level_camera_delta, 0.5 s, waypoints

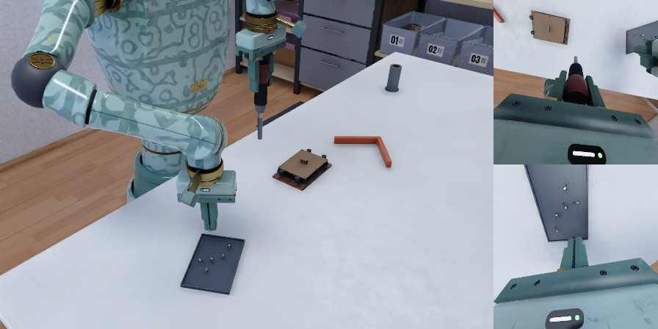R -74 630 728, 3 100 3, -100 3 5, 2. L 31 415 946, 0 100 0, -66 0 -75, 34. Base. Camera 1446, 0 55 83, 100 0 0

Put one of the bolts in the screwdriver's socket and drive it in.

R516482538516441471498 L500499500500500500490 B500500500
